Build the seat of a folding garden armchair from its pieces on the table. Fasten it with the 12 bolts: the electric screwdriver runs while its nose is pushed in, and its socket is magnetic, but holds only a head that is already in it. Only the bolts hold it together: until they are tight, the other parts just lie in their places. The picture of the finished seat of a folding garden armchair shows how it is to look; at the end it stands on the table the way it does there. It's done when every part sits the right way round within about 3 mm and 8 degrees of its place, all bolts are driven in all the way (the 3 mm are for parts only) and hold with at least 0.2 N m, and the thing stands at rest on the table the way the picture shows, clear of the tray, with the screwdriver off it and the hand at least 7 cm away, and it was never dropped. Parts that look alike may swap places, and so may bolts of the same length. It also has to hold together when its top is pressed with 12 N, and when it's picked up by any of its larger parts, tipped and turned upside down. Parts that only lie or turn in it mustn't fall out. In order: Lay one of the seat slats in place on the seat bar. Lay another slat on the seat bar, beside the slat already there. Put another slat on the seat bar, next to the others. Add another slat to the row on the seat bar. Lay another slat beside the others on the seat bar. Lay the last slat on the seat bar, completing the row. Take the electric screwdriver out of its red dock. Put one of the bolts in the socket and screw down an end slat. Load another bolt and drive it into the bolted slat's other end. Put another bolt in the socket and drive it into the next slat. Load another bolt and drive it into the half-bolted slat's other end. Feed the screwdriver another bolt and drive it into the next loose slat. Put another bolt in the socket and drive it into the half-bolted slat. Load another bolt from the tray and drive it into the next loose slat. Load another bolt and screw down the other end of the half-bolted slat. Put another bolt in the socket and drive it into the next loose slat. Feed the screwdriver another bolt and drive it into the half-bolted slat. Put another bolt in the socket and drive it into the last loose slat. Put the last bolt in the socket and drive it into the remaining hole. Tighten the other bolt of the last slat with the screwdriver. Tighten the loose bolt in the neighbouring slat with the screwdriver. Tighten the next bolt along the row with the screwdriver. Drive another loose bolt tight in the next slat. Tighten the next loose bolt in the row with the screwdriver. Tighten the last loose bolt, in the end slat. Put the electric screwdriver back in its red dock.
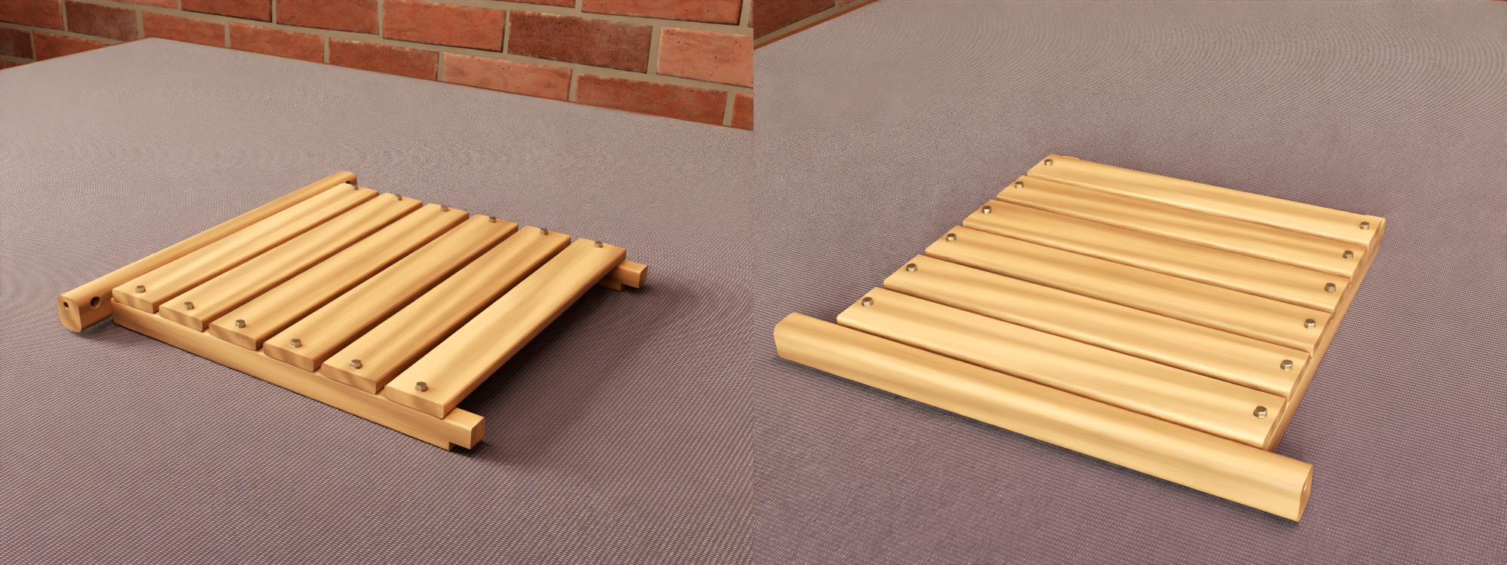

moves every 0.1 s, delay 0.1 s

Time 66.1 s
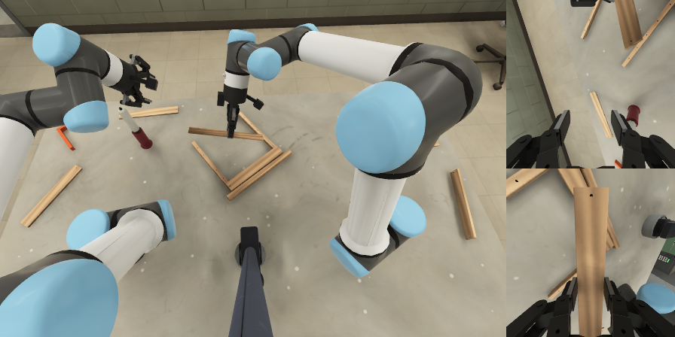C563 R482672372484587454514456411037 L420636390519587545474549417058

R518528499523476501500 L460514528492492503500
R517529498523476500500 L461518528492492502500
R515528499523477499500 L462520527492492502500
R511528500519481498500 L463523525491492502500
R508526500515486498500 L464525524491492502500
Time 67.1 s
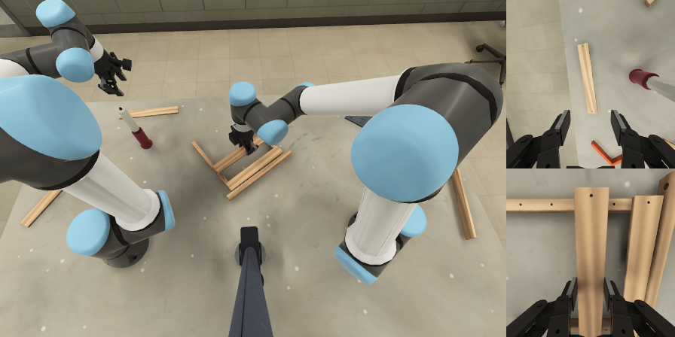C563 R493697372499600500562500421037 L383659417504598518497518402059

L476541517491493501500
L480542514492493501500
L484541511493494501500
L489532507496497501500
L494523504498499501500
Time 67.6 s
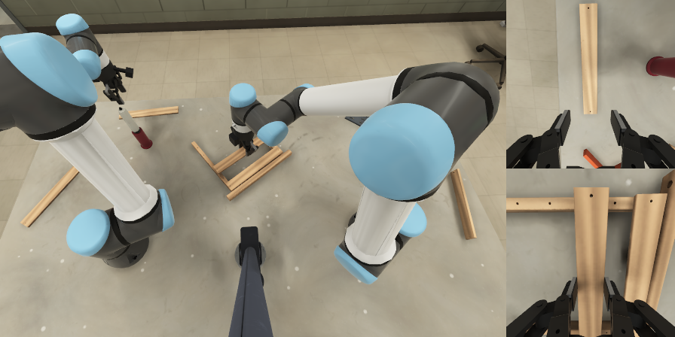C563 R493698372499600500562501421037 L370683426501600500510500401058

L497511503500499501500
L499504501
hold
hold
hold
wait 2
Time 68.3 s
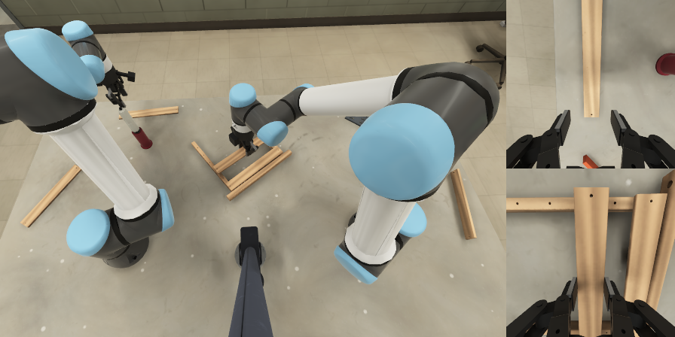C563 R493698372499600500562500421037 L369687427500600500511500401059

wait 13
R501502499
R502504497500499500500
R503506495
R504507494
R504506495
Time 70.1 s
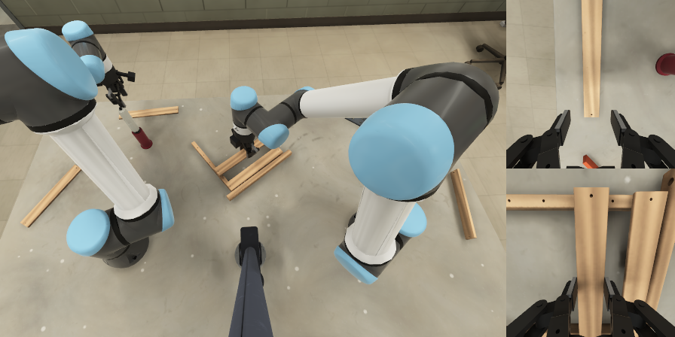C563 R494700370499600500562500422037 L369687427500600500511500401059

R503504497
hold
R501501499
R501501498
R501501499
